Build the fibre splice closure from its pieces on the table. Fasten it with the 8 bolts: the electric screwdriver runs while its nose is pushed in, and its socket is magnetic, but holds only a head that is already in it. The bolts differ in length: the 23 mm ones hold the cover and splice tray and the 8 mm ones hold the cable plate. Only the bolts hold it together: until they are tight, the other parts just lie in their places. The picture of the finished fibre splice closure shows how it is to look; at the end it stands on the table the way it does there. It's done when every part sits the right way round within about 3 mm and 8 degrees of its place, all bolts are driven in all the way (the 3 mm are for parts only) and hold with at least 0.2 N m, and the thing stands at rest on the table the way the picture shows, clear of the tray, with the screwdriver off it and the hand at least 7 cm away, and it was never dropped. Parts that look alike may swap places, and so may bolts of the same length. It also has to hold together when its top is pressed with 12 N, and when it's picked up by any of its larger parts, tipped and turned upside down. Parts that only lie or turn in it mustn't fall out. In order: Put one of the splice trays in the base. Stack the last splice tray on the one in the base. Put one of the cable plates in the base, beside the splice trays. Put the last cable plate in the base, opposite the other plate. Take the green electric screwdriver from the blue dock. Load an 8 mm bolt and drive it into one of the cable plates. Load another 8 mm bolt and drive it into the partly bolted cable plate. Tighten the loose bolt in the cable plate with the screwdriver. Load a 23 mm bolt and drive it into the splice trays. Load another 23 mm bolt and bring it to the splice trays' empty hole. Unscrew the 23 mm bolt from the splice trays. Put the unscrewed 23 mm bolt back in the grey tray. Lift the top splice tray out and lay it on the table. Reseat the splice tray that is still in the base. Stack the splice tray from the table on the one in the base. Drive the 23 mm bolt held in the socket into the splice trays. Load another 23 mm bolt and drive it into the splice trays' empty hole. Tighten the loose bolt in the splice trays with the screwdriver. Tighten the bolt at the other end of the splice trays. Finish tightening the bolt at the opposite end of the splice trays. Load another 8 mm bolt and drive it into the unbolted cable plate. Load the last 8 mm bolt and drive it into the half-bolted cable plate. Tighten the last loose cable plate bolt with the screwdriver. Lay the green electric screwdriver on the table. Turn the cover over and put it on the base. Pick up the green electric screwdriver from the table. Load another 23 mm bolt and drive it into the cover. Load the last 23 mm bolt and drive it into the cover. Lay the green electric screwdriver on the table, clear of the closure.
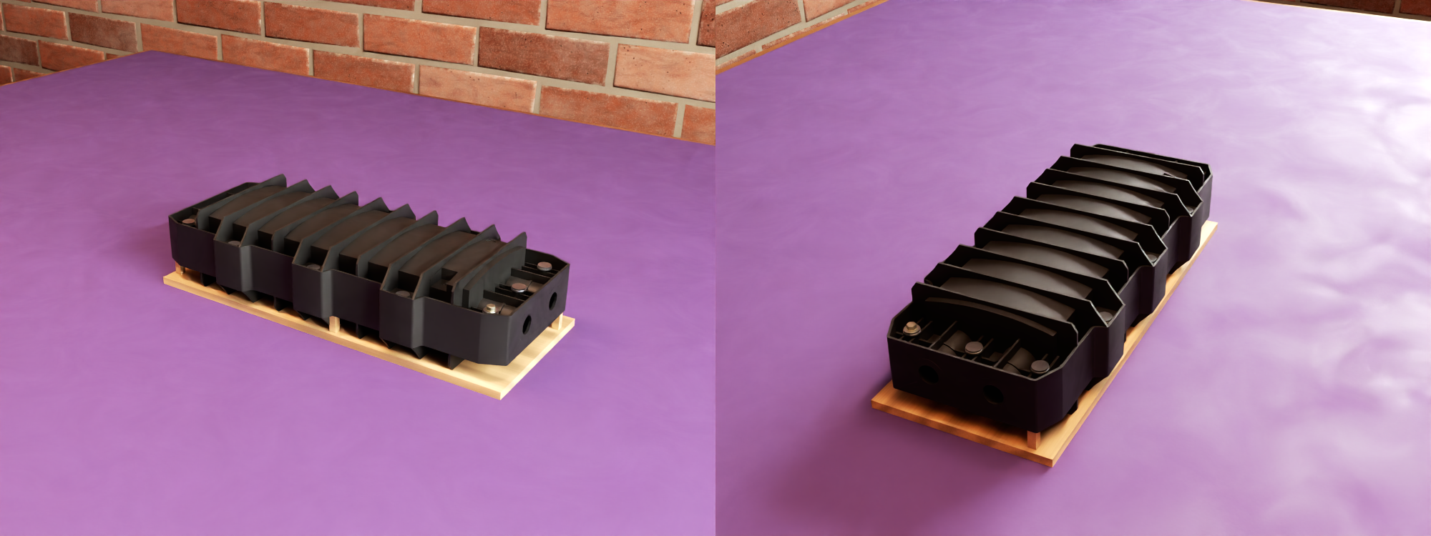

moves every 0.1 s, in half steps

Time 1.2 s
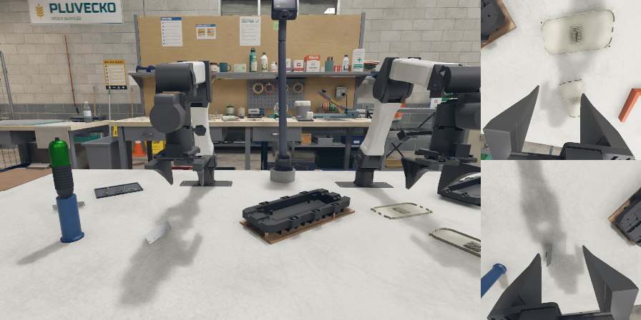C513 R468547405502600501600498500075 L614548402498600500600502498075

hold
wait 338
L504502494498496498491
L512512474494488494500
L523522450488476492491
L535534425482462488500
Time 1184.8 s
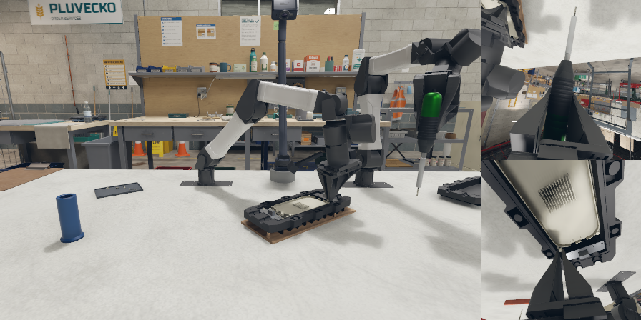C513 R567561421529595509456504590006 L608513397443560444572504431035

hold
hold
hold
hold
hold
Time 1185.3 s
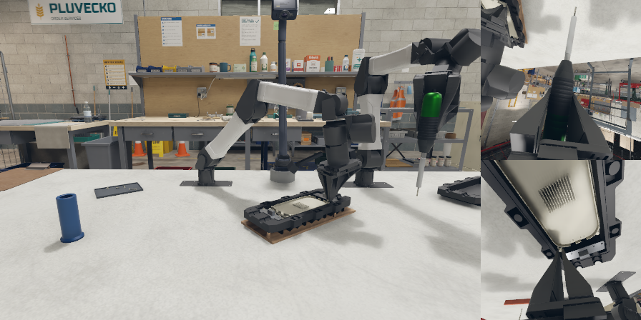C513 R567561421529595509456504590006 L608513397443560444572504431035

hold
hold
hold
hold
hold
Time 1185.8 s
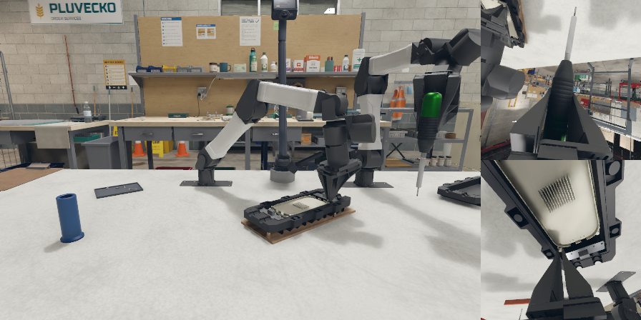C513 R567561421529595509456504590006 L608513397443560444572504431035

hold
hold
hold
hold
hold
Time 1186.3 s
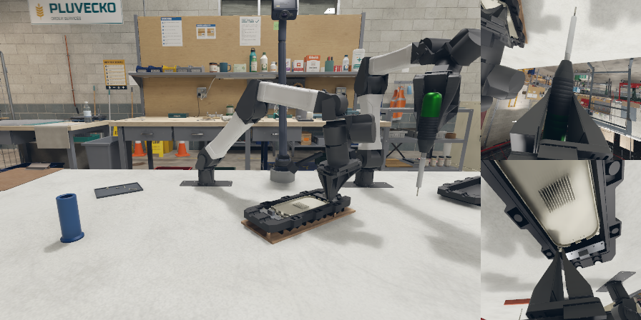C513 R567561421529595509456504590006 L608513397443560444572504431035

hold
hold
hold
hold
hold
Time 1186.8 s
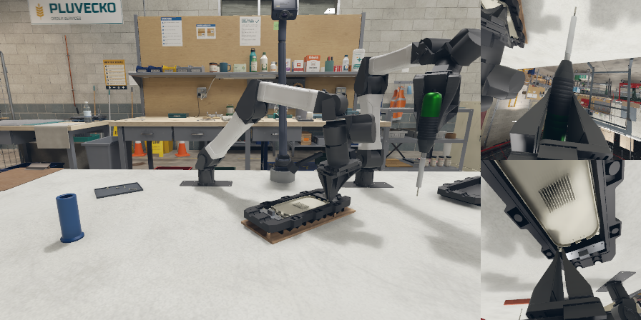C513 R567561421529595509456504590006 L608513397443560444572504431035

hold
hold
hold
hold
hold
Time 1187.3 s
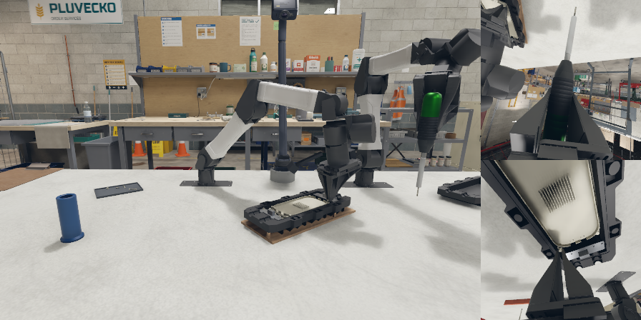C513 R567561421529595509456504590006 L608513397443560444572504431035

hold
hold
hold
hold
hold
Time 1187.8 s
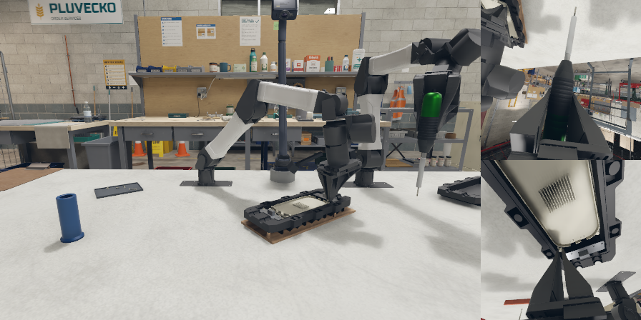C513 R567561421529595509456504590006 L608513397443560444572504431035

hold
hold
R504514512506494504514
R504514512506494504511
hold
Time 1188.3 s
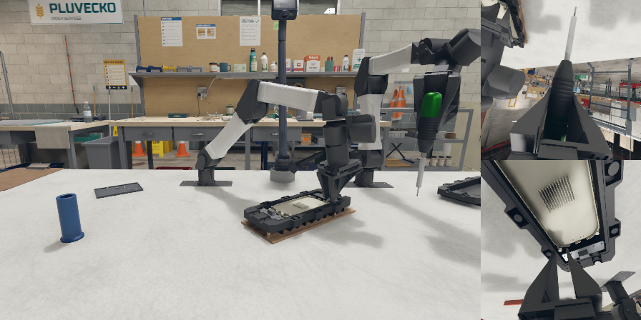C513 R567561421528595510456504590017 L608513397443560444572504431035

hold
R504512510504496502500
hold
hold
hold
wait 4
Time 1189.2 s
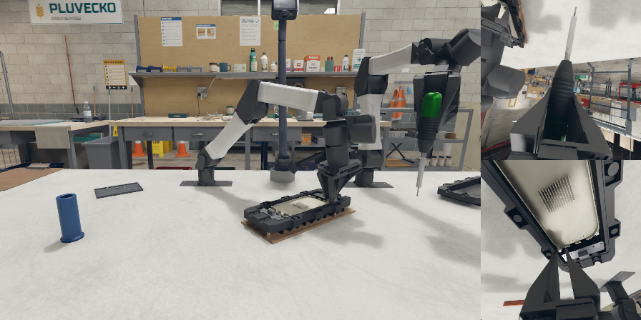C513 R567561421528595510456504590017 L608513397443560444572504431035

hold
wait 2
R504506504502504500500
R506488488498532494500
R504474474494564490500
R503470468496598486500
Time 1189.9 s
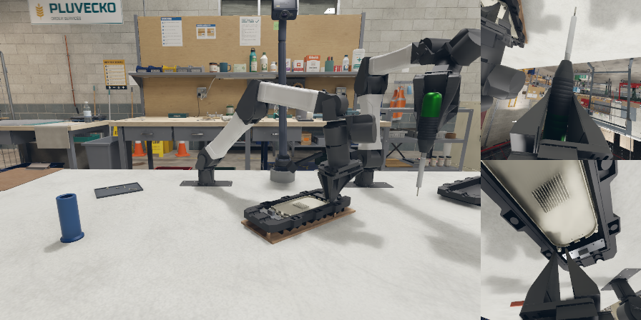C513 R567561420529595507467503594017 L608513397443560444572504431035

R499468470498622486500
R494470474500638486500
R494470478502646488500
R498470488502646488500
R502476496502644492500
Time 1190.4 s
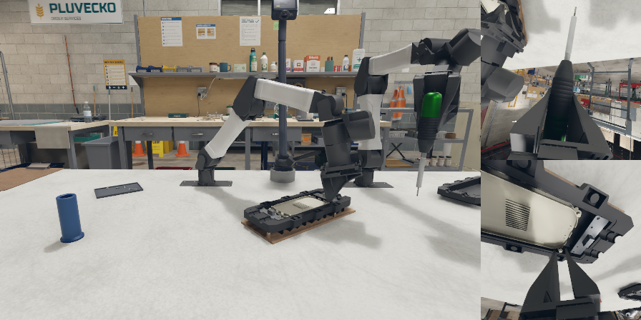C513 R566561419529595489536500593017 L608513397443560444572504431035

R496494504504644498500
R490508506506644504500
R486512506506646506500
R484510508506644508500
R482510510508644508500
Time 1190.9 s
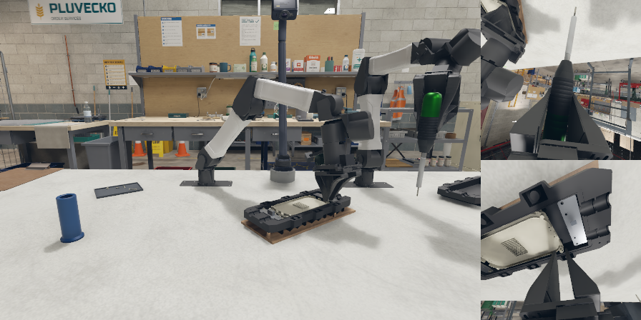C513 R564561420514596476591497542017 L608513397443560444572504431035

R486510508506644508500
R486516508506642508500
R486520508506638508500
R486522508504630510500
R488520504504612508500
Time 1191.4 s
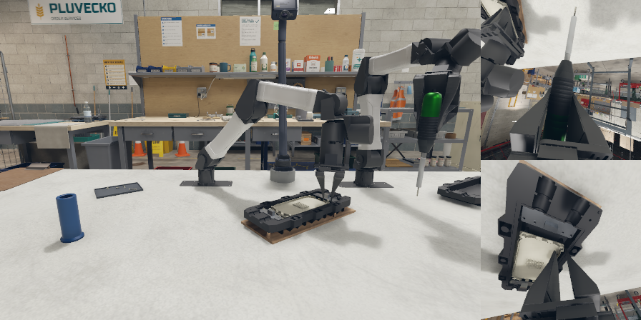C513 R564561420495597477595497469017 L608513397443560444572504431035

R494518502502582508500
R498514500
R500514498500528506500
hold
hold
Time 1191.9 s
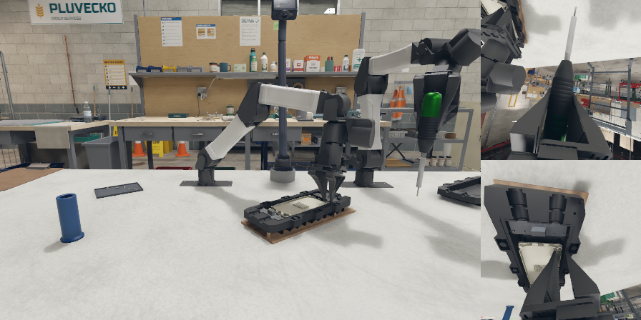C513 R564562420490597479584498446017 L608513397443560444572504431035

hold
R496514502
hold
hold
hold
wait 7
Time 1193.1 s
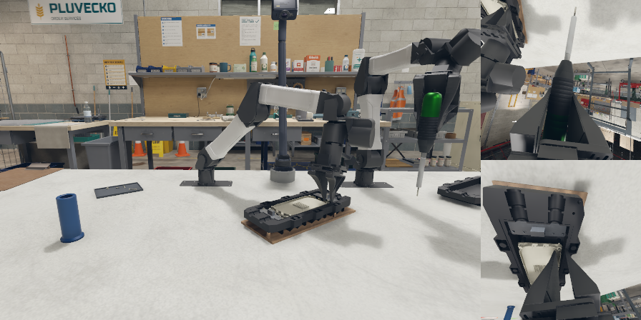C513 R564562420490597479583497445017 L608513397443560444572504431035

hold
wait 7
R496514502502502506483
hold
hold
hold
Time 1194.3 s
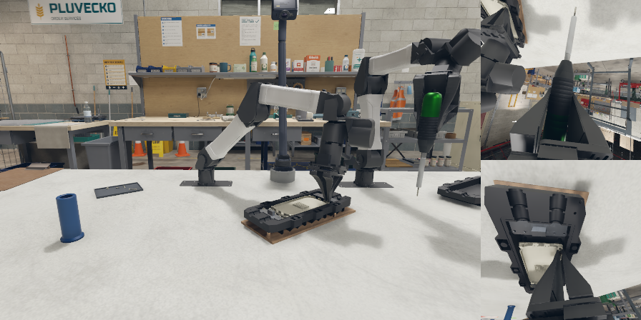C513 R564562420489597480583498445006 L608513397443560444572504431035

hold
hold
hold
hold
hold
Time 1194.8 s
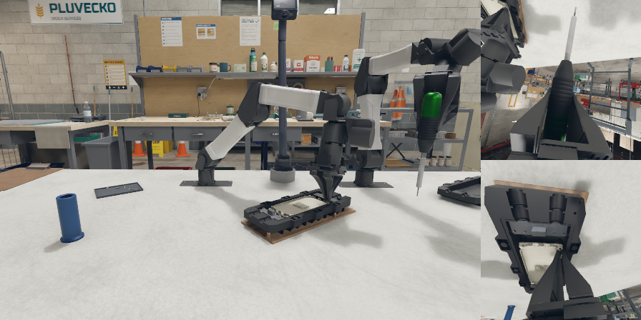C513 R564562420489597480583498445006 L608513397443560444572504431035

hold
hold
hold
hold
hold
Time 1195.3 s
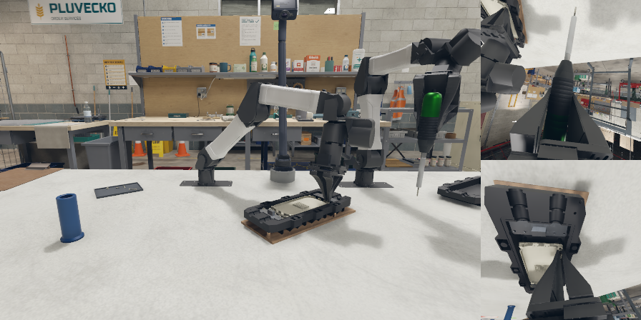C513 R564562420489597480583498445006 L608513397443560444572504431035

R500512500500500504500
R510496498496474498500
R522478494492440490500
R528472493488402488500
R530472493484370488500
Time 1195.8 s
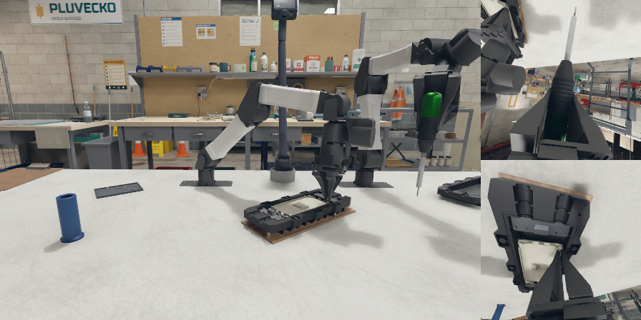C513 R564561420492597478591497458006 L608513397443560444572504431035

R530472493482352488500
R530472493482344490500
R528472495482342490500
R528472497482342492500
R526474500482342490500
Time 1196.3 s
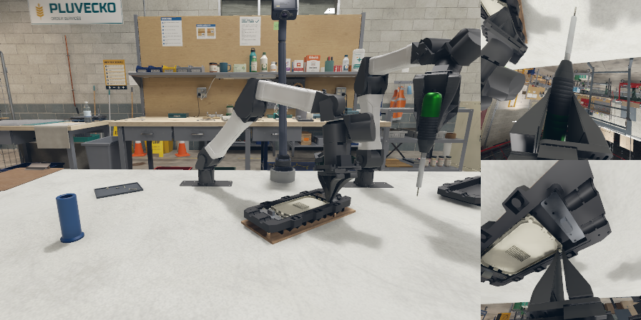C513 R565561419512596475594497535006 L608513397443560444572504431035

R526474502482344490500
R524474506482344490500
R522478510484344492500
R516492516490344496500
R510508522496344500500
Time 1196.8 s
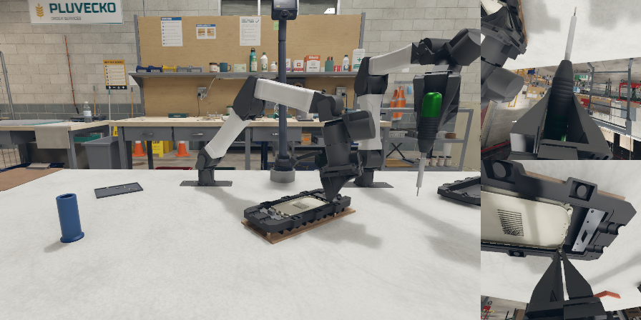C513 R567561419529595488538500592006 L608513397443560444572504431035

R506514526498344500500
R502514526500346502500
R498514524500348502500
R492512520502352502500
R492512520502360500500
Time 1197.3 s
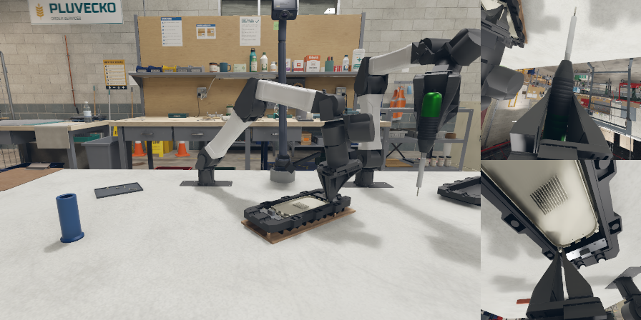C513 R567561420530595508459505591006 L608513397443560444572504431035

R492512518502374500500
R498512514502404500500
R502512510
hold
hold
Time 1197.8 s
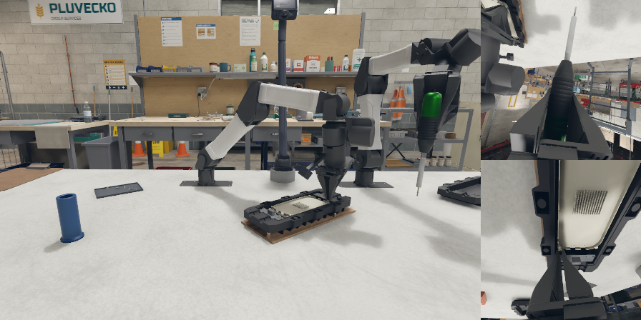C513 R567561421523595520420507559006 L608513397443560444572504431035

hold
hold
R504510506
hold
hold
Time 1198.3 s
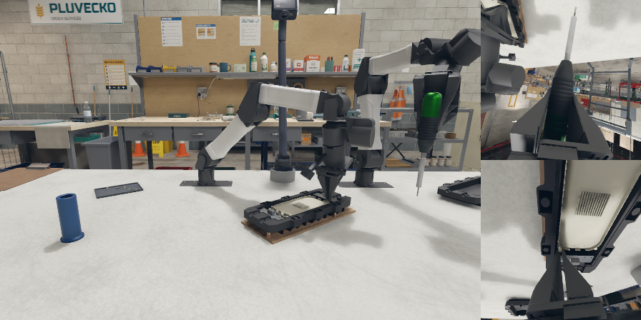C513 R567561421522595521417507556006 L608513397443560444572504431035

hold
hold
hold
hold
hold
